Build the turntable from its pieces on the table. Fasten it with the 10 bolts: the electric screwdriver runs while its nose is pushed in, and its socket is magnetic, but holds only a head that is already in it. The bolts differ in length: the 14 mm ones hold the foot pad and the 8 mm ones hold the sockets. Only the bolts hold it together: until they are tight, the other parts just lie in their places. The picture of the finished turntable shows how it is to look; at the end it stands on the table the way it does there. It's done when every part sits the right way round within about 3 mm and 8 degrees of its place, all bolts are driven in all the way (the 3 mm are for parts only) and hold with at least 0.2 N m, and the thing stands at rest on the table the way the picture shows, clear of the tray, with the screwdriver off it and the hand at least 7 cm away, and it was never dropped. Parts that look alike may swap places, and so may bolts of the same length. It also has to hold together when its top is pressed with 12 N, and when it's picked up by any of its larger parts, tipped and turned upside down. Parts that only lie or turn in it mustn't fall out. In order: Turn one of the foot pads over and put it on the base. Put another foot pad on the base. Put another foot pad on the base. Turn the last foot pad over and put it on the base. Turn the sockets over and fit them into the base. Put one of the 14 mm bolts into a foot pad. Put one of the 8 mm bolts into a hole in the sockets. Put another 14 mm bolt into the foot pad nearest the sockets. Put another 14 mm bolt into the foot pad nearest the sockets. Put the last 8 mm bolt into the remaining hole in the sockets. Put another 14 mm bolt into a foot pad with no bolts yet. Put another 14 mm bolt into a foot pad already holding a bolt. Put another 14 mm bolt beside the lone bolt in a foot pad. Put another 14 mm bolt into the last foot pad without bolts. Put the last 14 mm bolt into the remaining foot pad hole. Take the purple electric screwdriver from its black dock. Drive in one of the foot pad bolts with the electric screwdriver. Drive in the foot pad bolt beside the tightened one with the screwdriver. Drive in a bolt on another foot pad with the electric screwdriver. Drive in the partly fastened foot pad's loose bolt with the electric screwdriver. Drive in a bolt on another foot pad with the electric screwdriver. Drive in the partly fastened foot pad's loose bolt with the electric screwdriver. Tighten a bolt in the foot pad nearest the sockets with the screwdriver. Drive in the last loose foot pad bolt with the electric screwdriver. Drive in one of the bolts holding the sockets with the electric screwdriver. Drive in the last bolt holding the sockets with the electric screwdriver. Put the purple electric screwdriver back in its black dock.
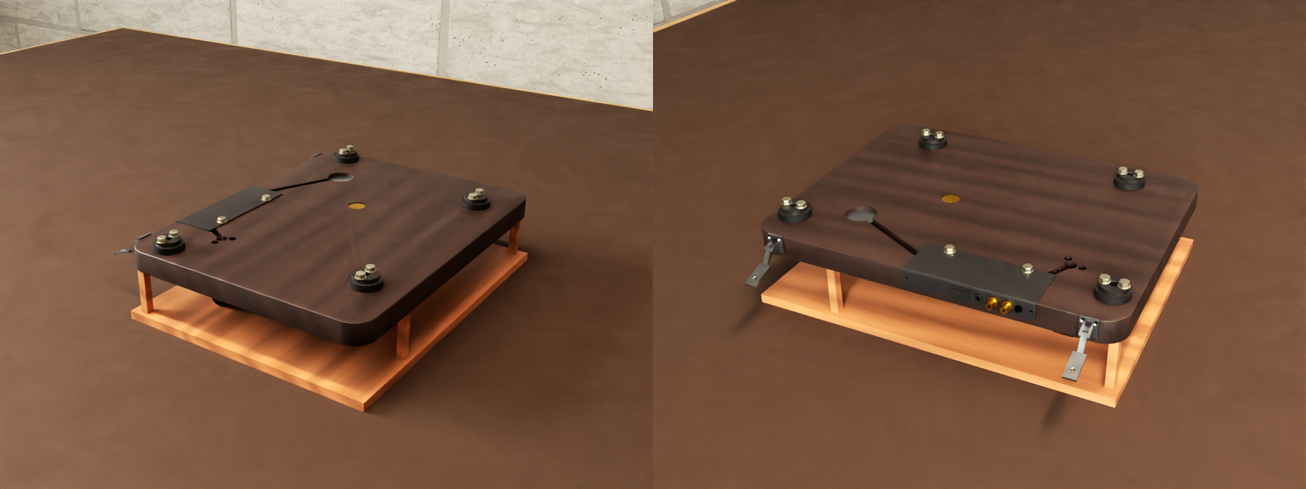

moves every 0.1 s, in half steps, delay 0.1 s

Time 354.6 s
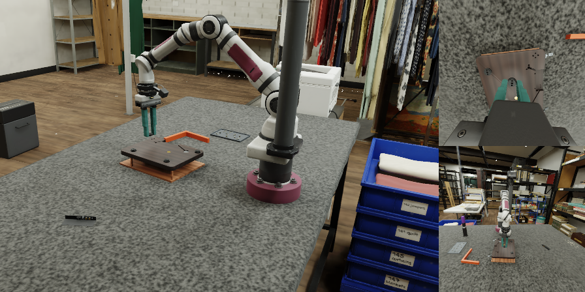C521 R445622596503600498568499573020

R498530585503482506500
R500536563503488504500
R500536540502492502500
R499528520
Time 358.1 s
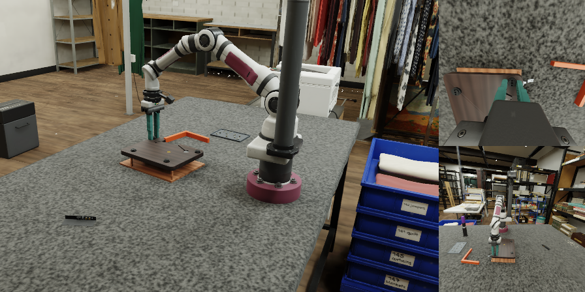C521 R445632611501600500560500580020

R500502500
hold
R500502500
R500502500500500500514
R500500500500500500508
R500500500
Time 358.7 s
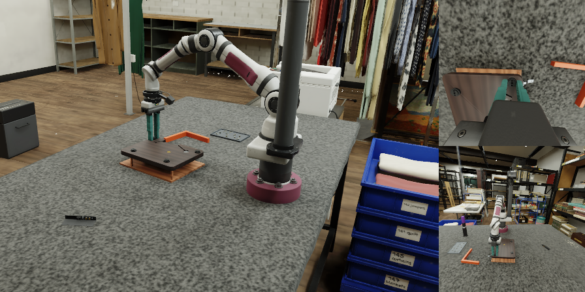C521 R445632611500600500560500580024

hold
hold
hold
hold
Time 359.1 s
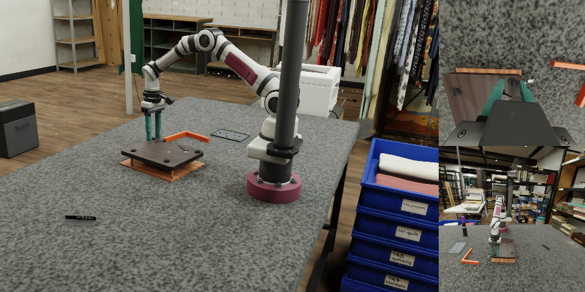C521 R445632611500600500560500580033

hold
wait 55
R500498500
R500492500
R500484498
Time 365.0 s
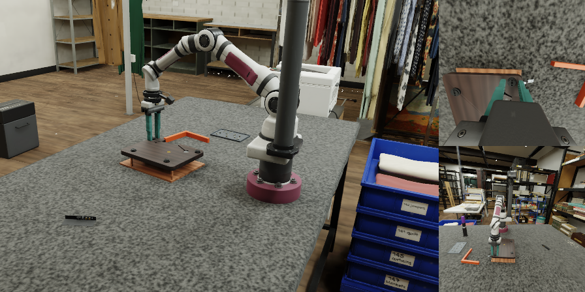C521 R445632611500600500560500580028

R497476492500496500500
R492470477500488498500
R487468458500478498493
R479474431497464496500
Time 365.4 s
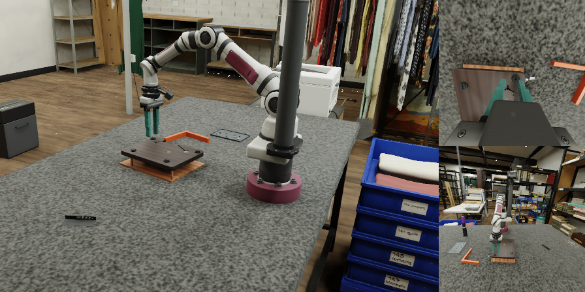C521 R444626607501600500555500583028

R472484411497452496500
R469492398495444497500
R471496393495442497500
R471500393495442497500
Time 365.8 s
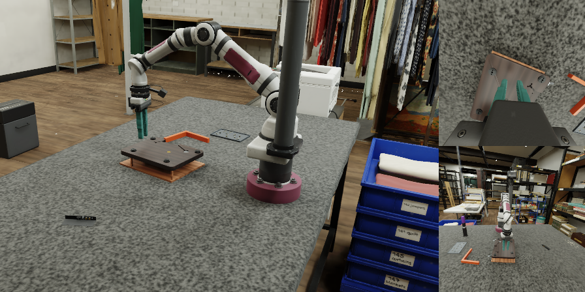C521 R437623586504600499518500598021

R469502394495440497500
R471506393496440499500
R472506391496440499500
R474508389496440499500
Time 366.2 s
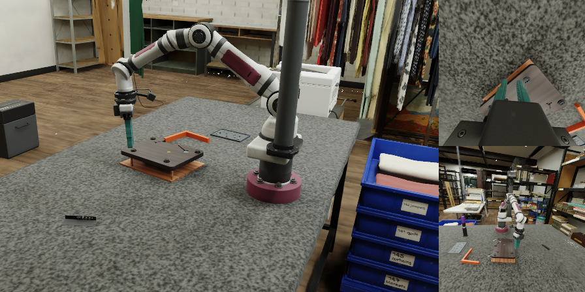C521 R431624563506600500475502597021

R472508389496440499500
R476510390496442501500
R480512390496442501500
R484514387496442503500
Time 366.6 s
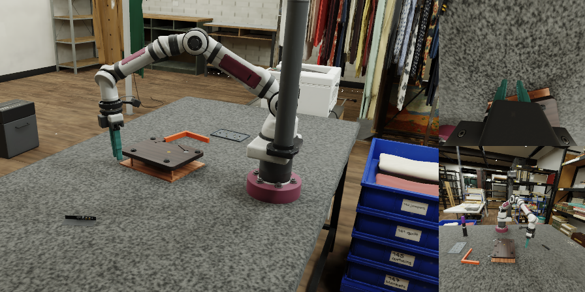C521 R426626540507600501437504578021

R486516387494444503500
R485518385494444503500
R485520385496444503500
R486522387497444505500
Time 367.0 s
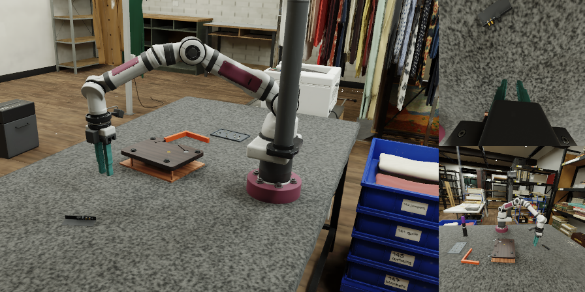C521 R423629516506600502411504546021

R487526393495446505500
R488534401495450507500
R490540411495458507500
R493538432495468505500
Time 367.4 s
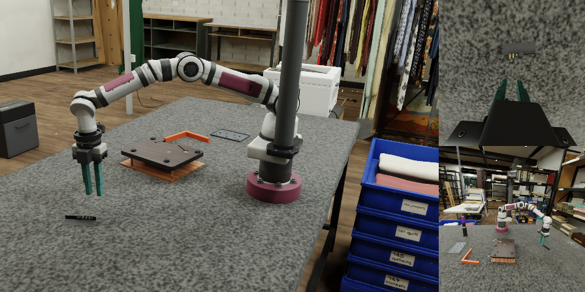C521 R421636496502600501401502512021

R495534456497480505500
R496526478498490502500
R497516492498496502500
R498508498
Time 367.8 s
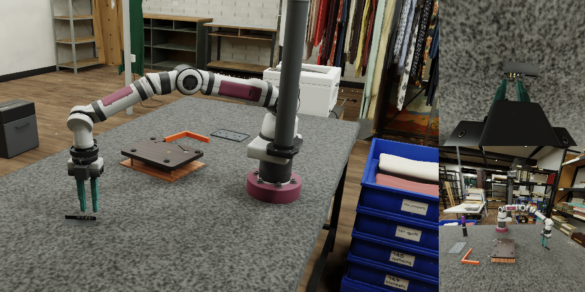C521 R420641490501600501400501502021

hold
hold
R500500500
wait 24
R500502500
R500506500
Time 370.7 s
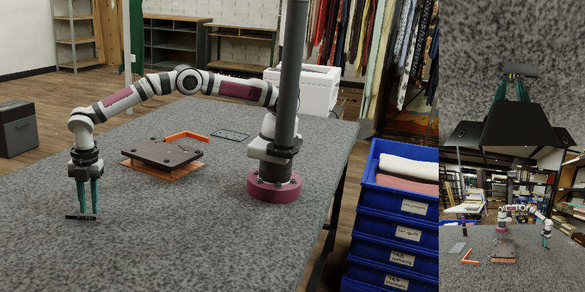C521 R420642490500600500400500502021

R500510498
R500512498
R502512498
R501510496500500498500
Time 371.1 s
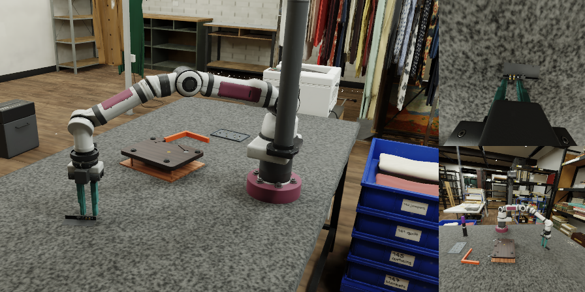C521 R420643490500600500400500502021

R501508496
R499504496
hold
R500500498
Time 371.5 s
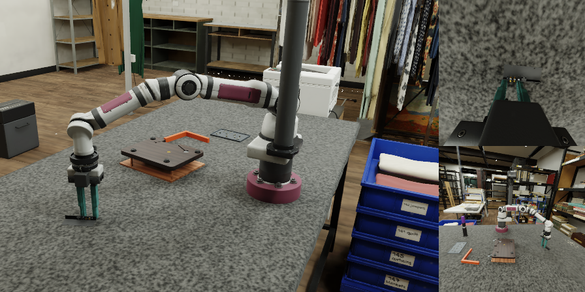C521 R420645489501600500400501502021

R500500500500500500479
R500500500
hold
hold
hold
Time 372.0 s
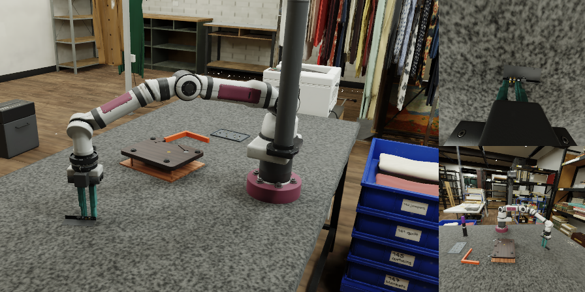C521 R420645489501600500400501502014

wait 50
R500498500
R500492500
R501480504498502500500
R504468510497504496500
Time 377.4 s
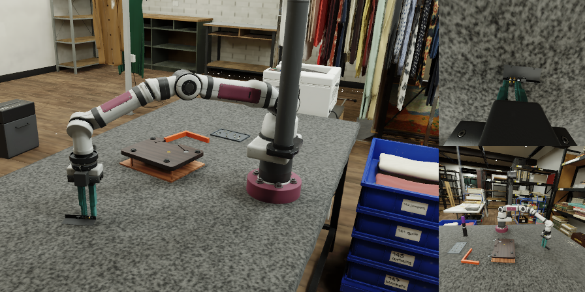C521 R420643489501600499400501502013

R510452527496510490500
R519440543493516485500
R526438563489522480500
R532440574484528474500
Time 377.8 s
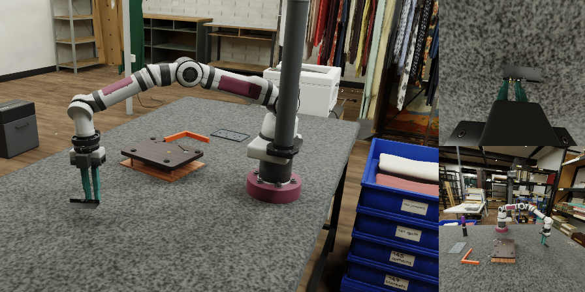C521 R424632497509599493401510513013

R536442583479534473500
R539444589477536471500
R543448590475538470500
R549450587473540468500
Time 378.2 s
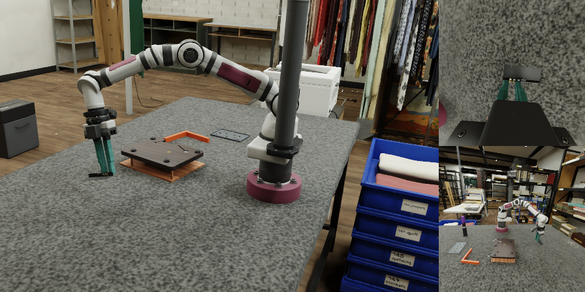C521 R430622513521595476409528531014

R550454585468542467500
R549460587464544467500
R551468591460548468500
R553472591456550467500
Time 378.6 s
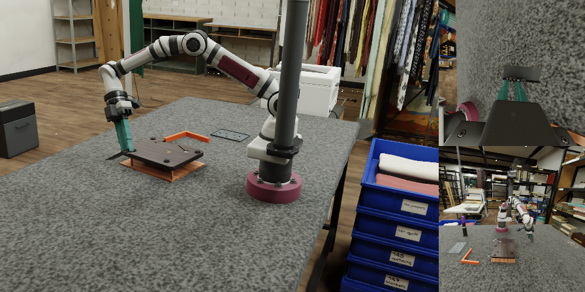C521 R442612533527577442435559547014

R551478587452552467500
R548484585451552470500
R547490579449554472500
R546496574447554472500
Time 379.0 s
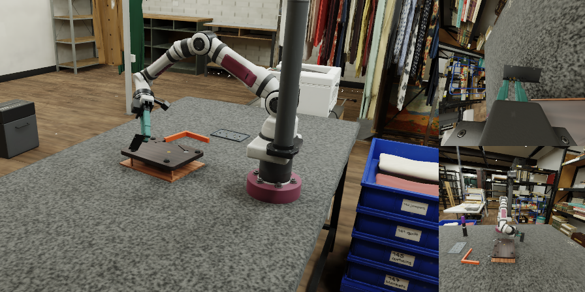C521 R452608550512546412467585540014

R545502568447552474500
R544506562448550476500
R537514553452544479500
R529522542459536484500
